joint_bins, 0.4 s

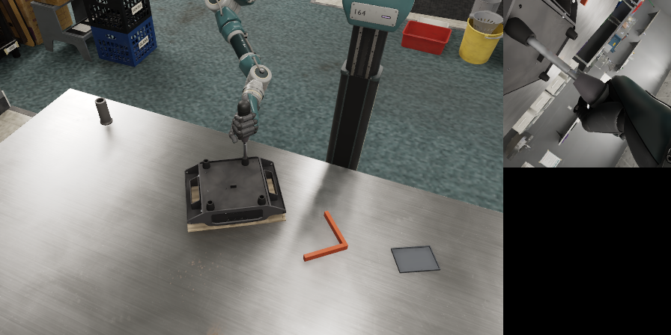R joints 10 66 -52 118 -49 -41 15, 517 -270 223, 86 -50 -13, 47 86 -17, 0, tips 36 63 103, 19 35 72, 5 33 71, -9 29 67, -21 28 66. Torso joints 815. Base. Camera 1330 145 1010, -65 -27 -71, -39 92 1

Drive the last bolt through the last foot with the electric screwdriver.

126 126 127 132 128 123 124 0 128 128 128 128 128 128 128 128 128 128 128 128 128 128 128 128 128 128 128
